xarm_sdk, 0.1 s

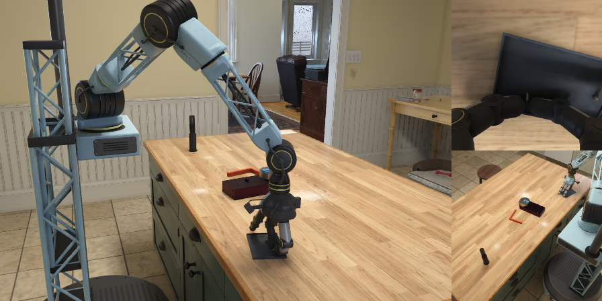R 491 -542 769, 0 0 -100, 7 100 0, 5, tips 0 -15 158, 30 125 157, 0 13 160, -30 124 158. Camera -14 -1526 1362, 32 91 -26, 94 -33 0
arm.set_servo_cartesian([491.1, -542.1, 768.7, -179.9, -0.2, 176.2])
arm.set_gripper_position(27)
arm.move_thumb(0.0, -15.2, 158.1)
arm.move_index(30.3, 124.9, 156.9)
arm.move_middle(0.0, 13.0, 160.1)
arm.move_ring(-30.3, 123.7, 157.9)

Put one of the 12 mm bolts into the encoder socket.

arm.set_servo_cartesian([490.8, -541.9, 768.6, -179.9, -0.2, 176.2])
arm.set_gripper_position(11)
arm.move_thumb(0.0, -12.2, 158.1)
arm.move_index(30.3, 125.1, 156.7)
arm.move_middle(0.0, 10.0, 160.1)
arm.move_ring(-30.3, 124.6, 157.1)
